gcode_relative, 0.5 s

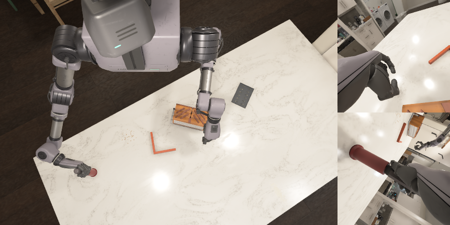R 474 -339 149, 90 32 -28, -36 92 -12, 0, tips 61 98 79, 23 70 100, 5 56 93, -12 51 85, -31 58 84. L 241 299 146, -1 -12 -99, -100 -2 2, 6, tips 15 -32 108, 22 -62 109, 5 -44 74, -11 -40 66, -27 -38 59. Base. Camera 478 113 1358, -29 0 -96, 0 100 0

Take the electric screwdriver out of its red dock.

T1 G91 G1 X1.4 Y14.1 Z19.0
T1 M100 (index) -0.4 -3.1 0.2
T1 M100 (middle) 0.0 -2.4 -2.4
T1 M100 (ring) 0.3 -3.7 -2.4
T1 M100 (little) -0.1 -0.7 -1.3
T2 G91 G1 X0.0 Y0.0 Z0.0 A0.0 B0.0 C0.0 S5.9
